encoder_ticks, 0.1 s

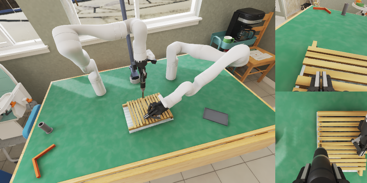R joints 10 45 -88 94 -135 -85 -7, 282 19 263, 0 1 -100, 100 7 0, 36. L joints -29 78 -62 117 2 0 80, 456 -1 69, 7 -86 -50, -97 -17 15, 3. Camera 908 -95 795, -69 8 -72, 21 97 -10
2163,2557,1046,3115,510,1076,1966,36,1713,2941,1342,3382,2068,2046,2961,3

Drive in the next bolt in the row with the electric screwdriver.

2174,2559,1055,3109,511,1068,1966,27,1714,2941,1344,3381,2068,2047,2961,7
